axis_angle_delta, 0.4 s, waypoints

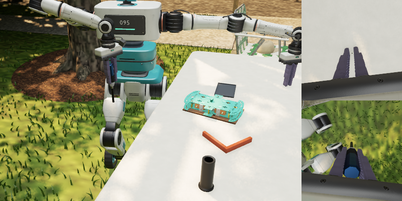R 311 -40 98, 1 2 -100, 84 -55 0, 28. L 86 838 22, 0 0 -100, 37 -93 0, 12. Base. Camera 1542 328 658, -87 -13 -47, -14 99 -1

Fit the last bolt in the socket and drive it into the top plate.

right position: 0.0 0.0 0.1; gripper: 1.8
left position: 0.0 0.0 -0.5; rotation: 0.55 -0.72 -0.42 0.1
base: 0.0 0.0 0.0
